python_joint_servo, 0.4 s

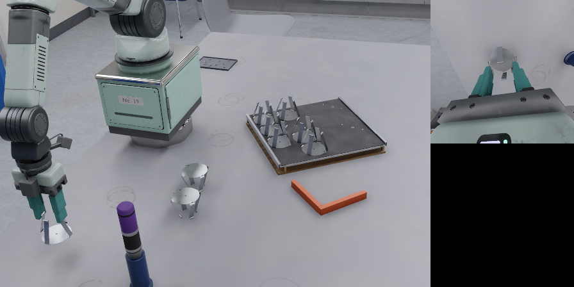R joints 93 50 6 97 -9 33 5, 12 -543 110, 0 0 -100, 100 6 0, 43. Camera 714 -1230 812, -34 78 -52, 93 36 -7
arm.servo_j([1.625, 0.881, 0.111, 1.689, -0.163, 0.581, 0.092])
arm.gripper.move(0.043)

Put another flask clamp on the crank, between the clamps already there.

arm.servo_j([1.462, 0.758, 0.083, 1.940, -0.124, 0.446, 0.248])
arm.gripper.move(0.033)
